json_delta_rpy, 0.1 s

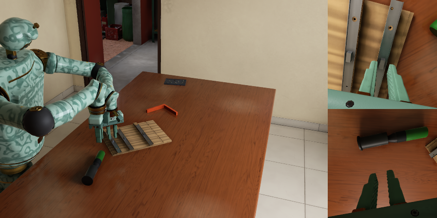R 470 -140 194, 0 0 -100, 0 100 0, 17. L 465 114 51, 0 0 -100, -88 -47 0, 19. Base. Camera 792 -1332 937, -5 89 -45, 100 6 1

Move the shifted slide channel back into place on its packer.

{"left": {"position": {"x": -0.5, "y": -0.3, "z": 14.6}}}
